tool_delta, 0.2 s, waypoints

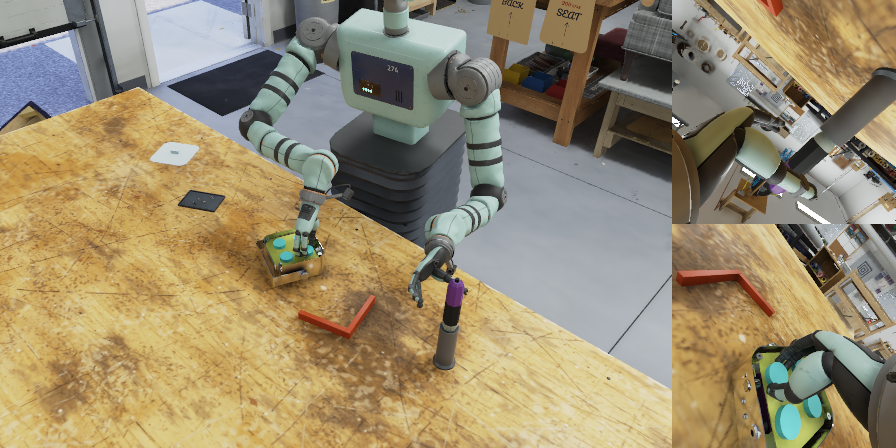R -72 965 1150, -1 100 -2, -44 -2 -90, 26, tips 10 20 104, 20 58 105, 5 59 105. L 213 873 893, 33 0 -94, 94 0 33, 81, tips 12 10 103, 20 -89 104, 6 -90 106. Base. Camera 1026, 0 61 79, 100 0 0

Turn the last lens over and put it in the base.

R500501501500500493485t503510498i500494498m500495499 L500500500500500500500t500500501i500500500m500501500 B500500500
